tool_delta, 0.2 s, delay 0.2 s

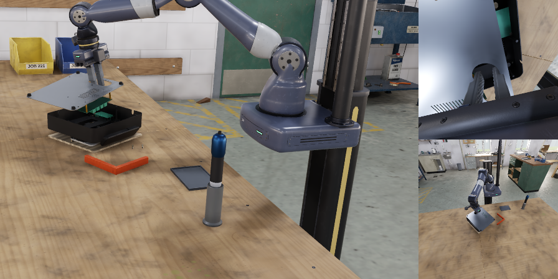R -321 491 1841, 22 98 4, 53 -15 83, 19. Base. Camera 664, 3 33 94, 100 -8 0

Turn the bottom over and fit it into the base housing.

R488546518503500501517 B500500500
